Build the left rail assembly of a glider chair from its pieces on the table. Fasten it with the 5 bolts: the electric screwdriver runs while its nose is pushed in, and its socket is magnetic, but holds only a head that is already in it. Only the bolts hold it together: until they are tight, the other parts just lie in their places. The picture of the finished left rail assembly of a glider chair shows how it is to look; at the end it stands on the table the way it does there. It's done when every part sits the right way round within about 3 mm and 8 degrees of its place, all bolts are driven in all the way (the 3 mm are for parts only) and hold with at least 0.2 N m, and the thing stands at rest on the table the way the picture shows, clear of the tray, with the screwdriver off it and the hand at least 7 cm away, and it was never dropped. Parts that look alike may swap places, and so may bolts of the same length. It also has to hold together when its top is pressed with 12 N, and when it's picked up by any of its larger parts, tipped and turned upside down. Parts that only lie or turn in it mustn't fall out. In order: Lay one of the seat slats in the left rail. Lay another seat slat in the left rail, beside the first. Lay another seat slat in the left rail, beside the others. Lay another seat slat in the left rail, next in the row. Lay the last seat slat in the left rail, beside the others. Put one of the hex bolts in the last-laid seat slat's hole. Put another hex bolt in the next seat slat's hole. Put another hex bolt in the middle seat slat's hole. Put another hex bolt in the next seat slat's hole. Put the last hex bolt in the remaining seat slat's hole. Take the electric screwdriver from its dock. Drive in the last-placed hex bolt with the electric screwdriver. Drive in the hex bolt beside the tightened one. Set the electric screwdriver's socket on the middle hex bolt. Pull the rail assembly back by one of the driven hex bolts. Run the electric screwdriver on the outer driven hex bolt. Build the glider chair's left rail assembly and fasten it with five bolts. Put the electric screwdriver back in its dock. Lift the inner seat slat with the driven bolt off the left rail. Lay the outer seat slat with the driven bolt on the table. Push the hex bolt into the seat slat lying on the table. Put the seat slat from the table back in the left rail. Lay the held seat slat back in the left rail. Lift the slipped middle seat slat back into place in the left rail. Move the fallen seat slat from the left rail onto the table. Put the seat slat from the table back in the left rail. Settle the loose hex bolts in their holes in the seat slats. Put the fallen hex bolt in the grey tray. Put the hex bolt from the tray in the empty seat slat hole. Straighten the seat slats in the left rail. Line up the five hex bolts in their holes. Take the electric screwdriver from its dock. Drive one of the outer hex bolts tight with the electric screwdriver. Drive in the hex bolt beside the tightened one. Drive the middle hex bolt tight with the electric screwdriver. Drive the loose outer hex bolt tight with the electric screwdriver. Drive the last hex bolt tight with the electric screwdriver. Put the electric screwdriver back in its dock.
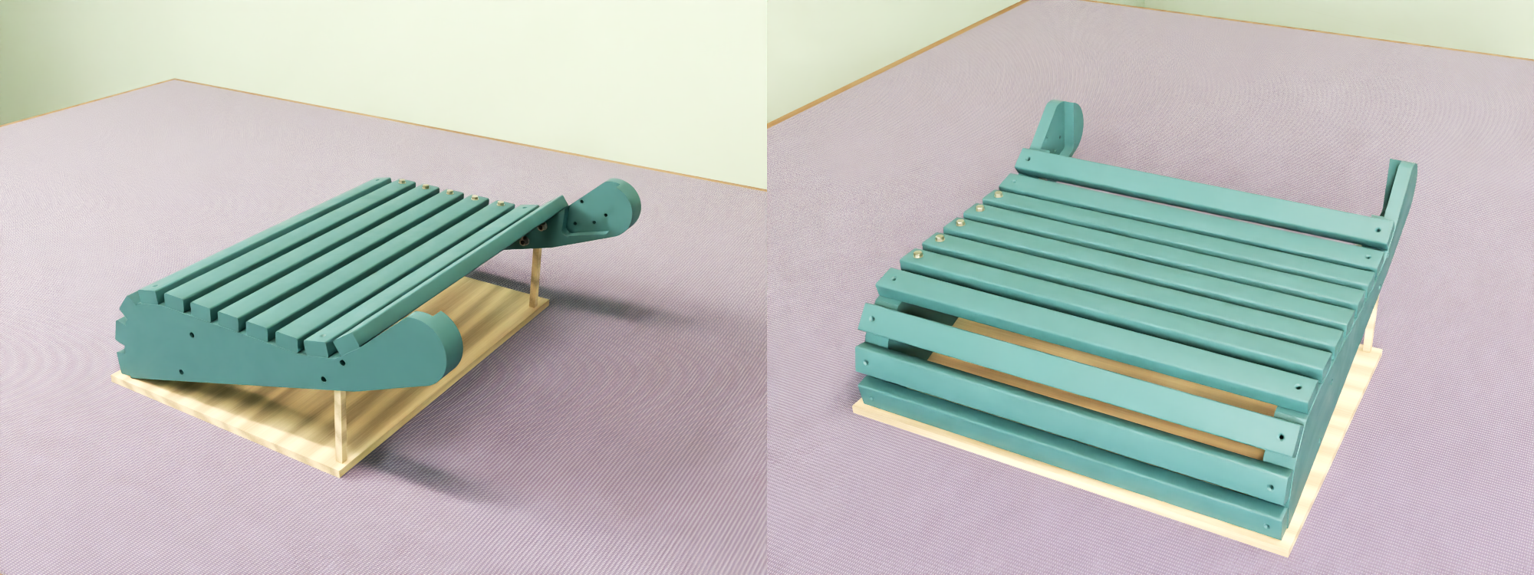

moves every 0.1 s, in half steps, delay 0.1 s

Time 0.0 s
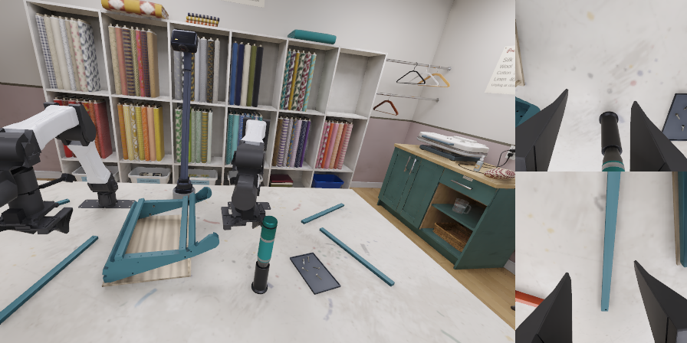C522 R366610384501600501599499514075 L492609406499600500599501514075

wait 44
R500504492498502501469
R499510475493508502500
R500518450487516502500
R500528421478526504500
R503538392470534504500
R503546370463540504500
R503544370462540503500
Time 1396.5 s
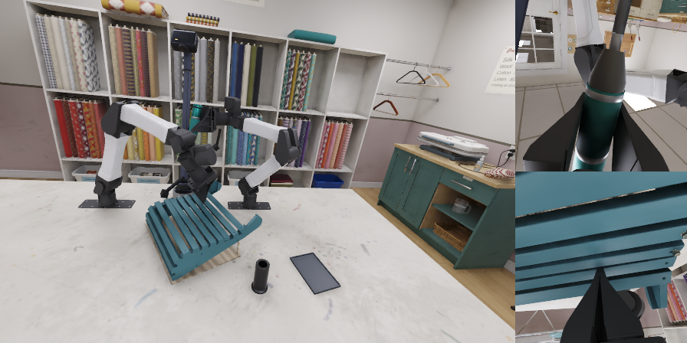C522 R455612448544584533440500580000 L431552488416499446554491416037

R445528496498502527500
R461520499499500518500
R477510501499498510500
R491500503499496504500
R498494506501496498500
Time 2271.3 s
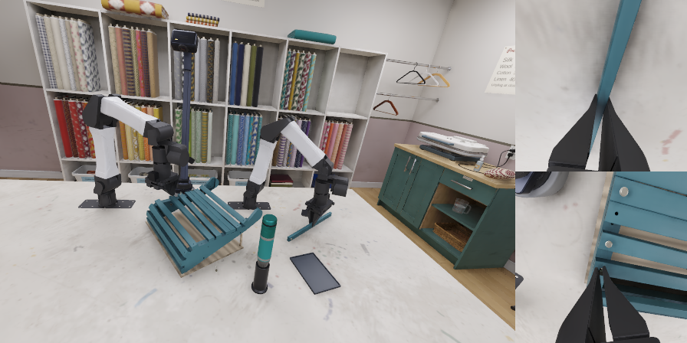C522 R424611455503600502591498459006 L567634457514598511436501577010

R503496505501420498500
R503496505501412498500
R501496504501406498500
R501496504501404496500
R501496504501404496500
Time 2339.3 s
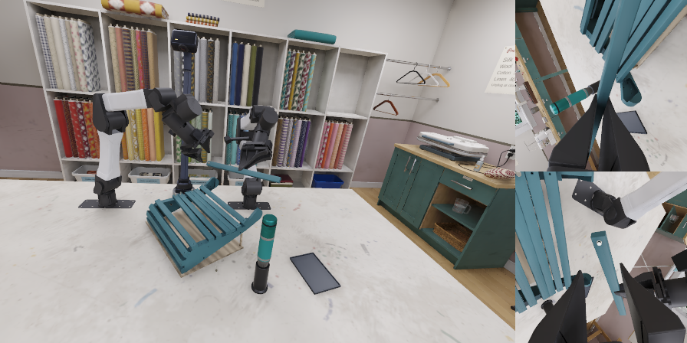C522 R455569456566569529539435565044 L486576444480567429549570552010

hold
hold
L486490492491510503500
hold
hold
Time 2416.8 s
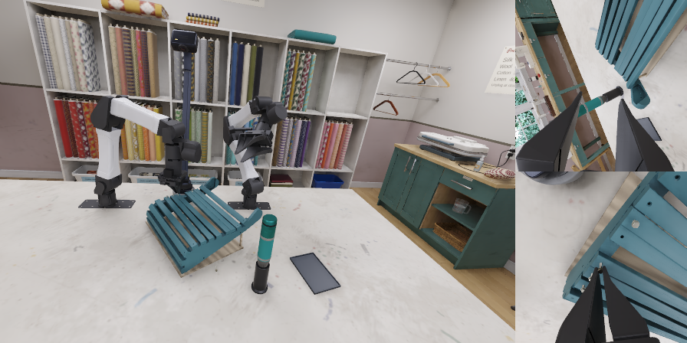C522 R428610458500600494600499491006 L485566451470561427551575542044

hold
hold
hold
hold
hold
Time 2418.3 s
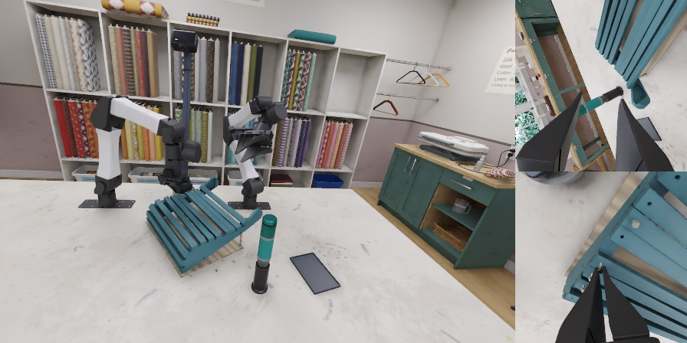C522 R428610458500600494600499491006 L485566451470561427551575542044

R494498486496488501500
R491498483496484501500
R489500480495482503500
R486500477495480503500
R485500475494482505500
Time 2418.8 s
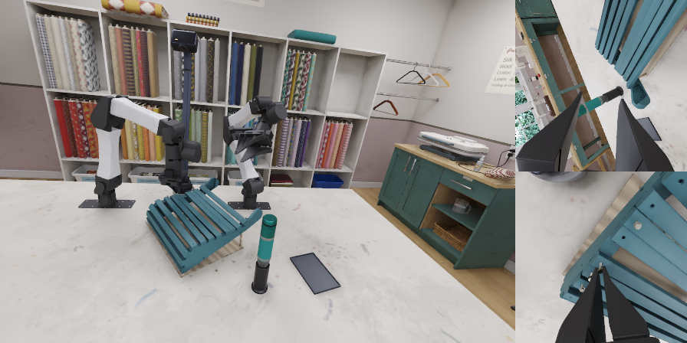C522 R428610458501600494600498496006 L485566451470561427551575542044

hold
R485500475493490504500
hold
hold
hold
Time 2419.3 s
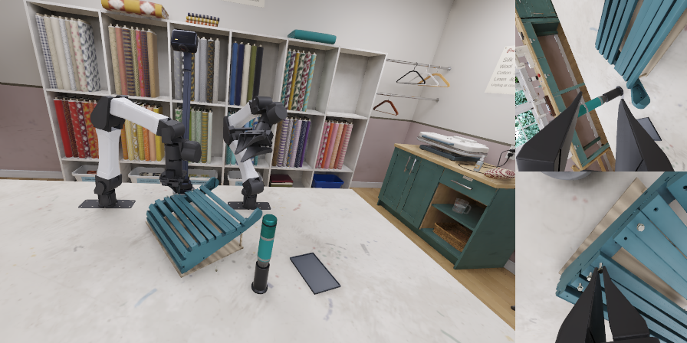C522 R428610457503600495600497503006 L485566451470561427551575542044

hold
hold
hold
hold
hold
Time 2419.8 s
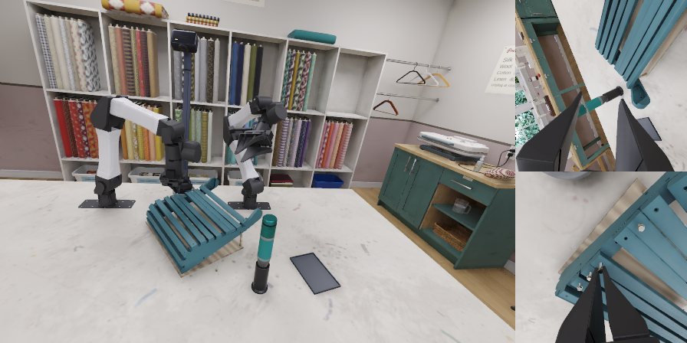C522 R428610457503600495600497503006 L485566451470561427551575542044

hold
hold
hold
hold
hold
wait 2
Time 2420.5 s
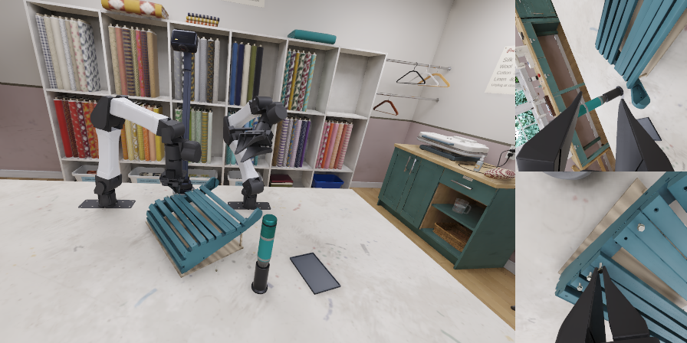C522 R428610457503600495600497503006 L485566451470561427551575542044

hold
hold
hold
hold
hold
hold
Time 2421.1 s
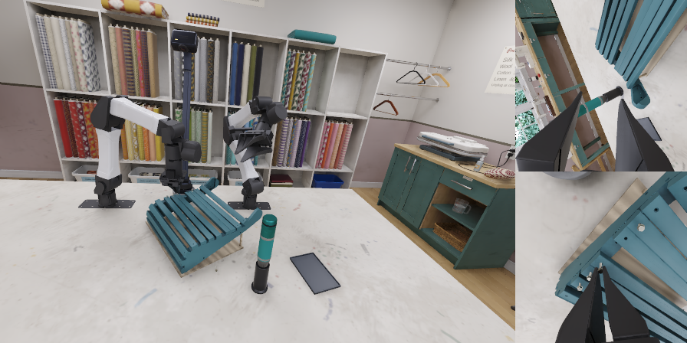C522 R428610457503600495600497503006 L485566451470561427551575542044

hold
hold
hold
hold
hold
hold
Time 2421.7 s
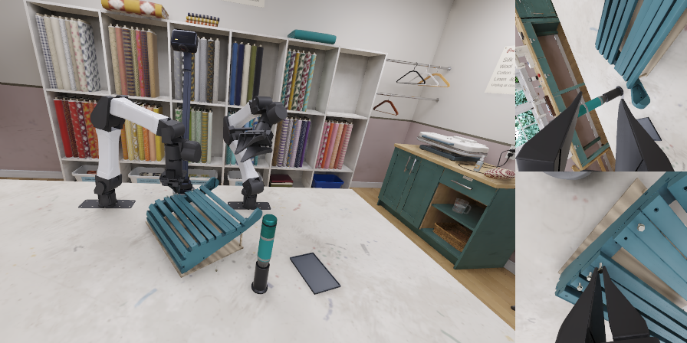C522 R428610457503600495600497503006 L485566451470561427551575542044

hold
hold
hold
hold
hold
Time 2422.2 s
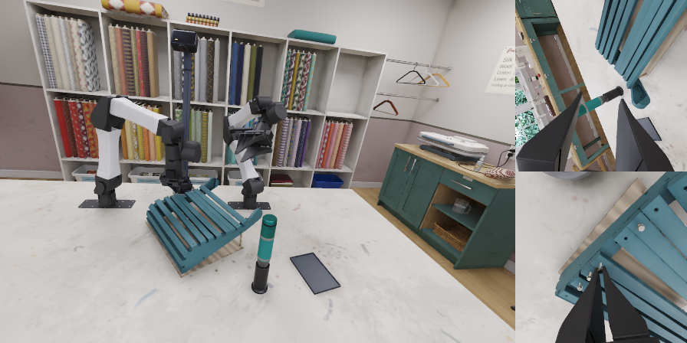C522 R428610457503600495600497503006 L485566451470561427551575542044

hold
hold
hold
hold
hold
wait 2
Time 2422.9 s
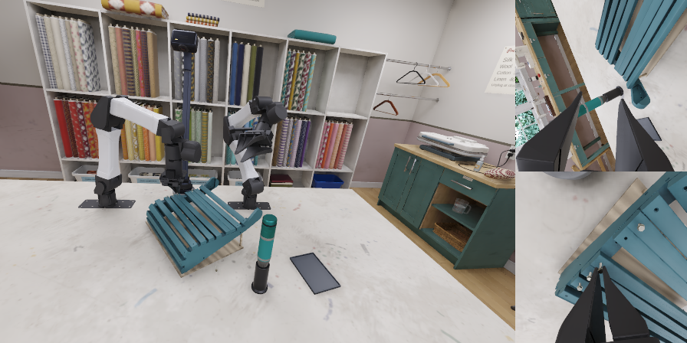C522 R428610457503600495600497503006 L485566451470561427551575542044

hold
hold
hold
hold
hold
hold
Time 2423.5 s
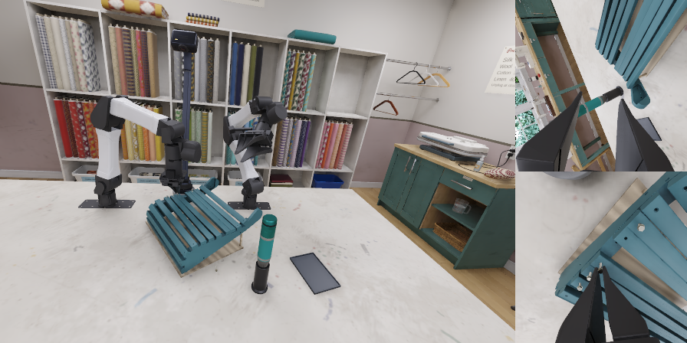C522 R428610457503600495600497503006 L485566451470561427551575542044

hold
hold
hold
hold
hold
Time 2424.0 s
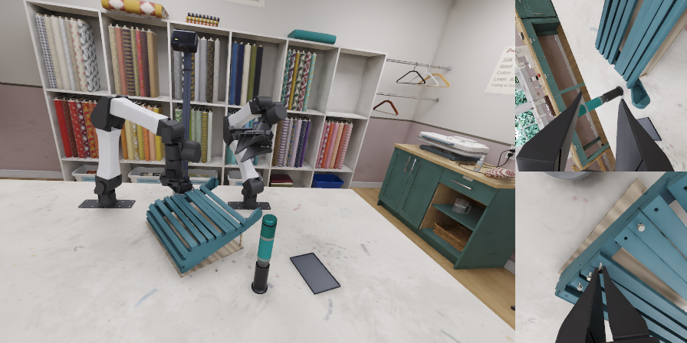C522 R428610457503600495600497503006 L485566451470561427551575542044

hold
R486500477
R491500487495500503500
R499498498498500499500
R499498502
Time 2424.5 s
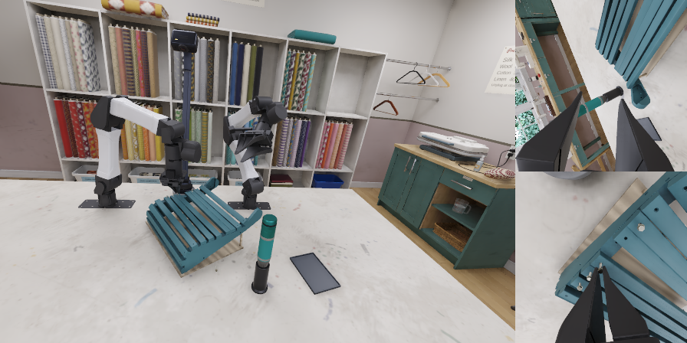C522 R428610457503600495600497503006 L485566451470561427551575542044

R499498502500502500500
hold
hold
hold
hold
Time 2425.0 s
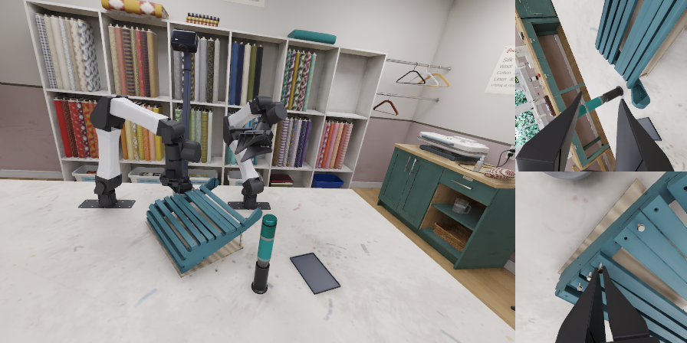C522 R429610458503600496600497503006 L485566451470561427551575542044

hold
hold
hold
hold
R499498498
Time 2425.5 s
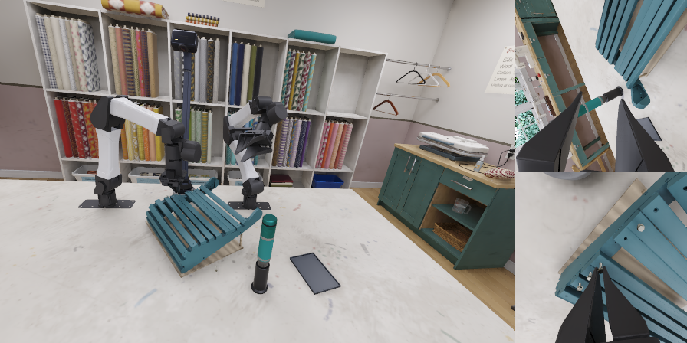C522 R429610458503600496600497503006 L485566451470561427551575542044

hold
hold
hold
hold
R499498498498500499500
hold
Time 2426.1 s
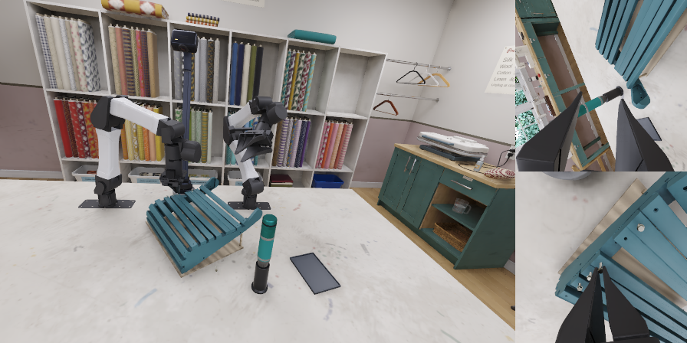C522 R429610458503600496600497503006 L485566451470561427551575542044

hold
hold
hold
hold
hold
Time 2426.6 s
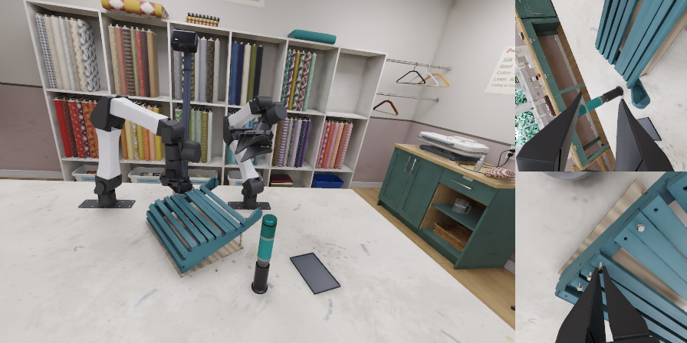C522 R429610458503600496600497503006 L485566451470561427551575542044

hold
hold
hold
hold
hold
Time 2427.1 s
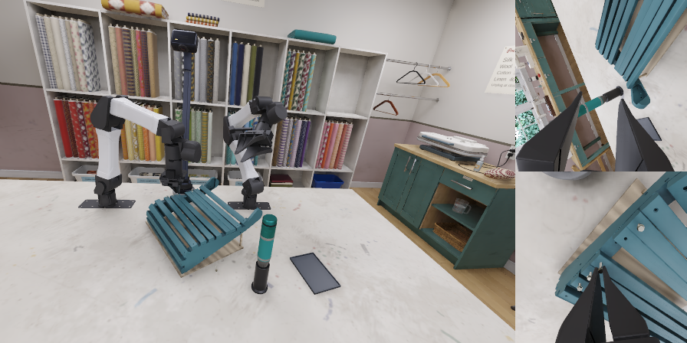C522 R429610458503600496600497503006 L485566451470561427551575542044

hold
hold
hold
hold
hold
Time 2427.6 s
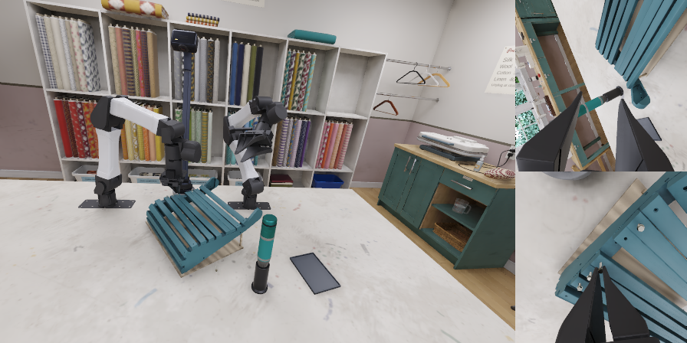C522 R429610458503600496600497503006 L485566451470561427551575542044

hold
hold
hold
hold
hold
hold
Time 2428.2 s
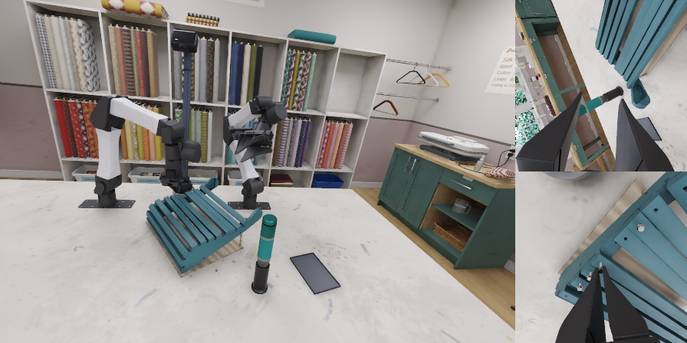C522 R429610458503600496600497503006 L485566451470561427551575542044

R498502499499500502500
R500508500501500504500
R502514501
R502518501502502507500
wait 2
R500514500500502506514
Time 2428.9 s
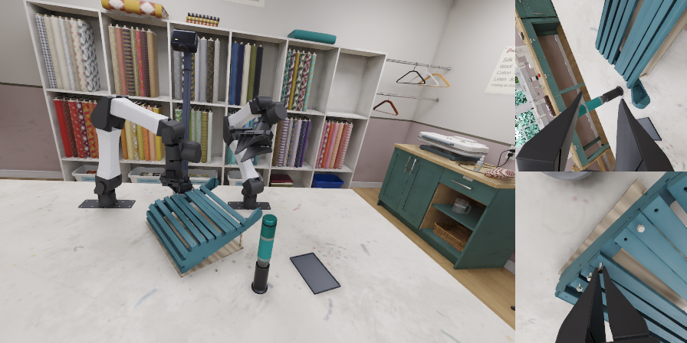C522 R429611458503600496600498504006 L485566451470561427551575542044

R500510500501500504506
hold
hold
hold
hold
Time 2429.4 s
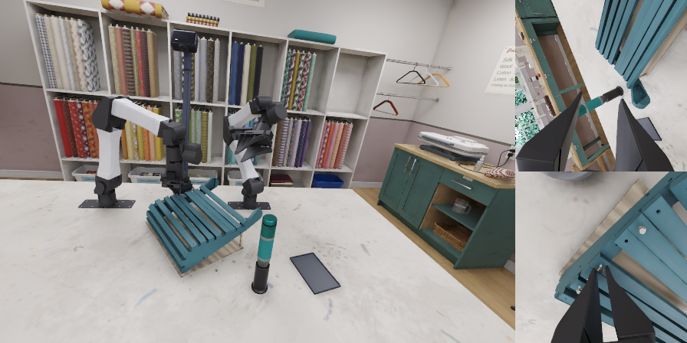C522 R429611458502600496600499504012 L485566451470561427551575542044

R501498498500502500500
R500478500498502491500
R500462500496500486500
R500450500495500480500
R498438499493500475500
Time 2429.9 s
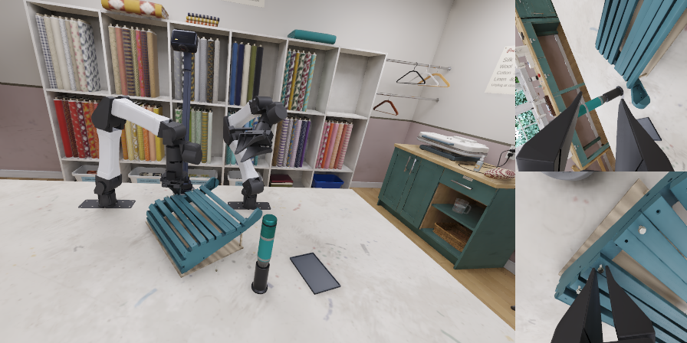C522 R429611458502600496600498503012 L485566451470561427551575542044

R496434501493500475500
R496444501494500477500
hold
hold
hold
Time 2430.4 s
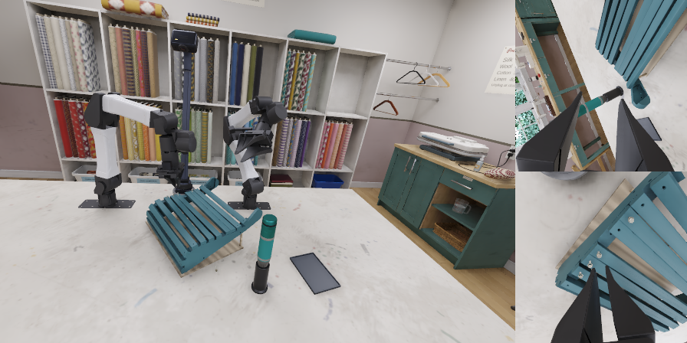C522 R428603458513599493599487504012 L485566451470561427551575542044

hold
hold
hold
hold
hold
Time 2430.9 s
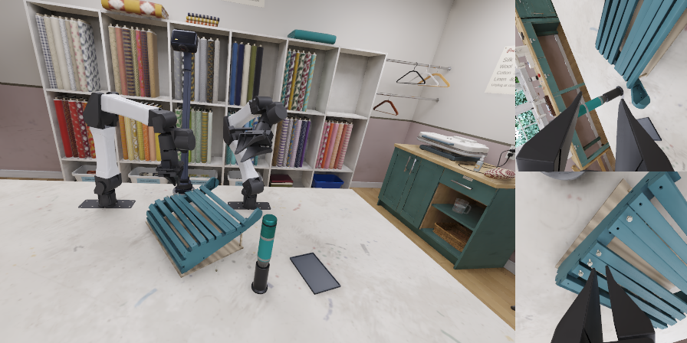C522 R428602458514599493599486504012 L485566451470561427551575542044

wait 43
R498494499499502498504
R493496494497510497500
R489496488497520497500
R482496482495532494500
R478496477493542494500
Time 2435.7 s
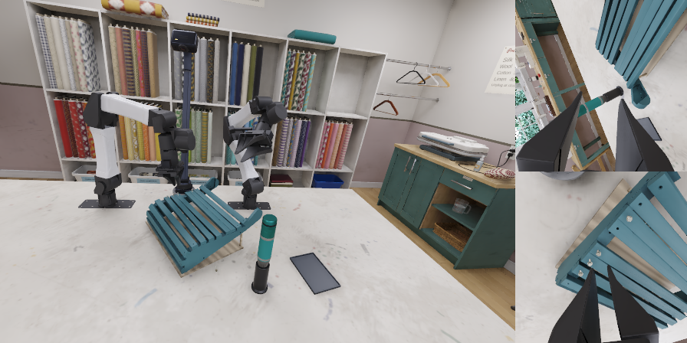C522 R428602458514599493599486502016 L485566451470561427551575542044

R477502472493544496500
R483512472494542500500
R490532476498532508500
R497546482500524515500
R500548485501516517500
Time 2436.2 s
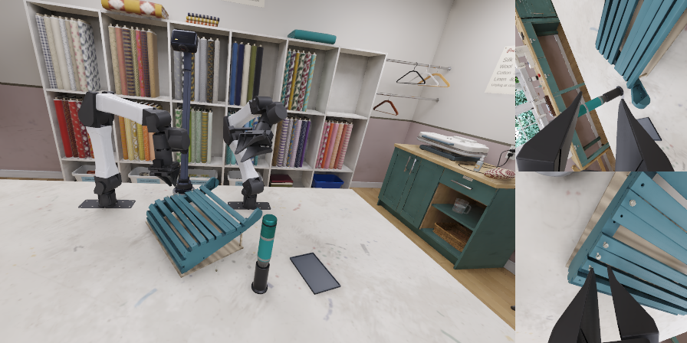C522 R425603456513599489598486485016 L485566451470561427551575542044

R501546488
hold
R498526491500506508500
R498516491
hold
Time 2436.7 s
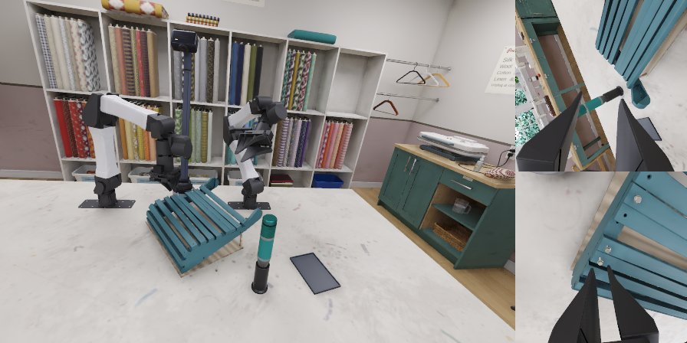C522 R425607455506599490598492480016 L485566451470561427551575542044

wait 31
R500510492
R500504492498502501500
R502500492496502501500
R502498492
hold
hold
hold
hold
R502498494498502499500
hold
hold
hold
hold
hold
hold
hold
hold
hold
hold
hold
hold
hold
hold
hold
hold
hold
hold
hold
hold
hold
hold
hold
R501500496
R503508497499500502500
R502516499502500507500
R502522499503500509500
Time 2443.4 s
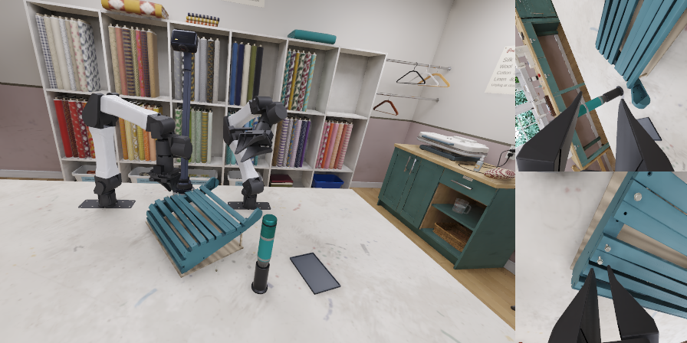C522 R425607454506599489598492480016 L485566451470561427551575542044

R502526499503500511500
R502530499503502511500
R501526498503502509500
R501520498502502507500
hold
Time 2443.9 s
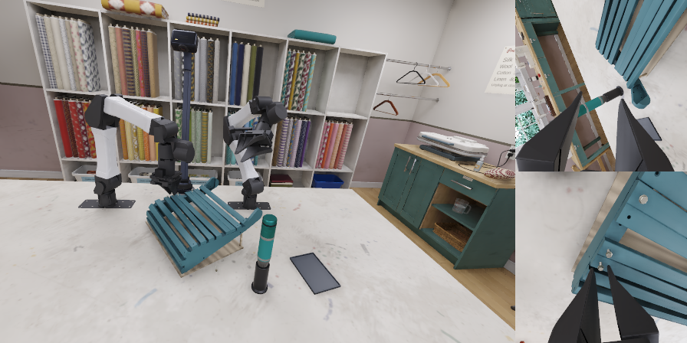C522 R425611455501600491598497480016 L485566451470561427551575542044

hold
hold
R501510498501500504484
hold
hold
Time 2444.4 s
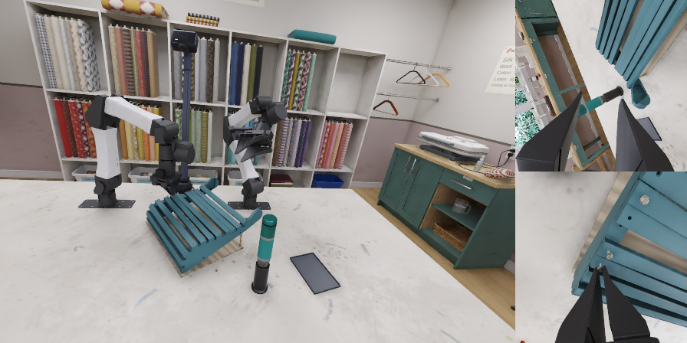C522 R425611455500600491598498480006 L485566451470561427551575542044

hold
hold
hold
hold
hold
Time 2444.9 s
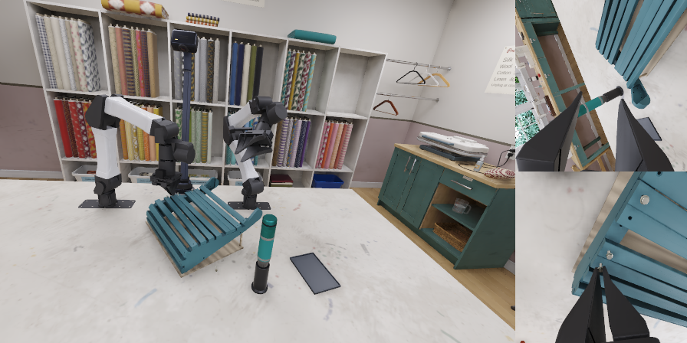C522 R425611455500600491598498480006 L485566451470561427551575542044

hold
hold
hold
hold
hold
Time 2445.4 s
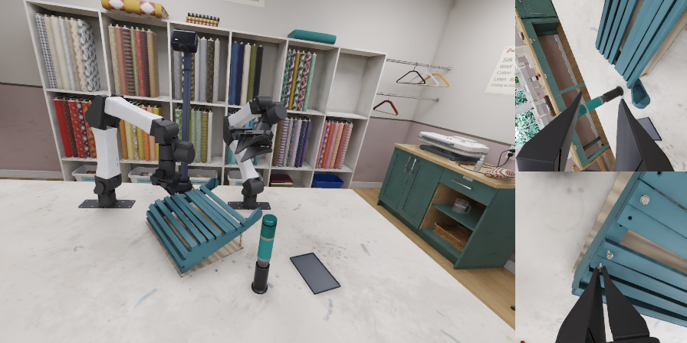C522 R425611455500600491598498480006 L485566451470561427551575542044

hold
hold
hold
hold
hold
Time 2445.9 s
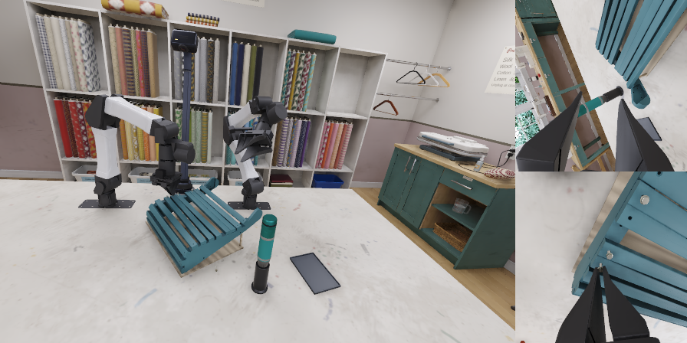C522 R425611455500600491598498480006 L485566451470561427551575542044

hold
hold
hold
hold
hold
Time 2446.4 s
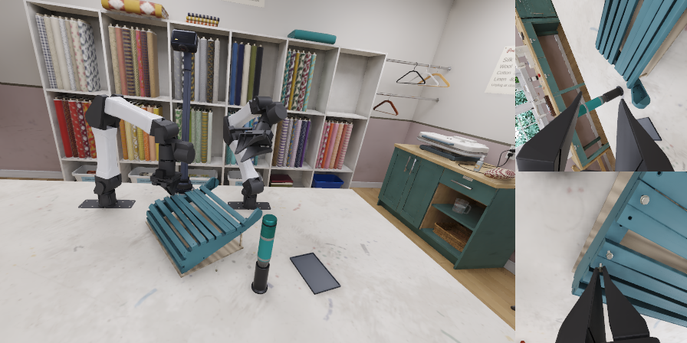C522 R425611455500600491598498480006 L485566451470561427551575542044

hold
hold
hold
hold
hold
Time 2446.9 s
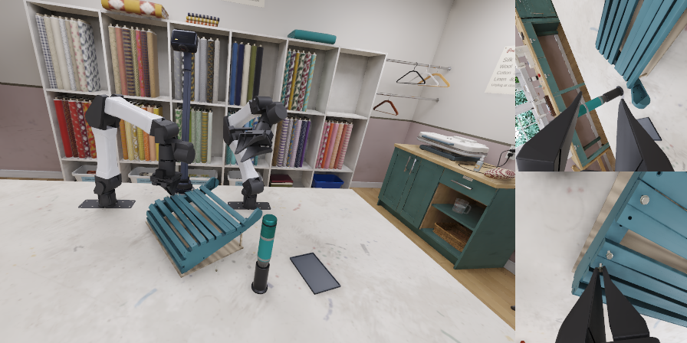C522 R425611455500600491598498480006 L485566451470561427551575542044

hold
hold
hold
R501508498501502502500
R502498501501500498500
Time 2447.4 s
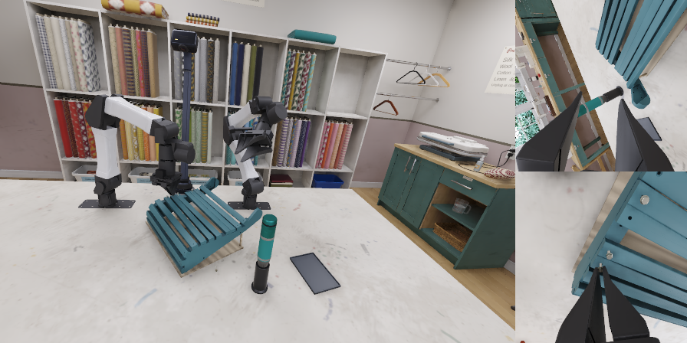C522 R425611455500600491598498480006 L485566451470561427551575542044

R502488501499500496500
R502484501498500493500
R502482501
hold
R501482498
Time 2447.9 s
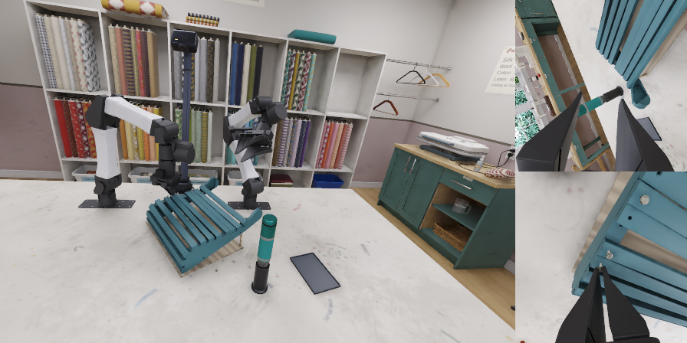C522 R425611455501600491598497480006 L485566451470561427551575542044

hold
hold
hold
hold
hold
